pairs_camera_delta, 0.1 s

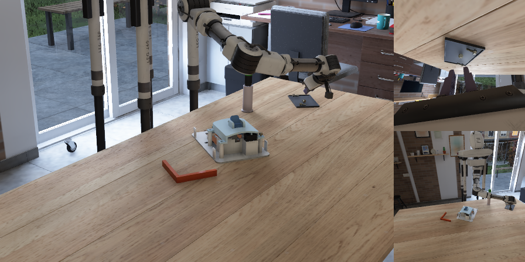R 456 -168 2307, -16 33 93, -85 43 -30, 20. Base. Camera 779, 0 -93 -37

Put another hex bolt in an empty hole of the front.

position x=+1 y=+2 z=-3 rotation rx=+1.8 ry=+3.4 rz=+13.1 | base forward=+0 left=+0 turn_left=+0.0
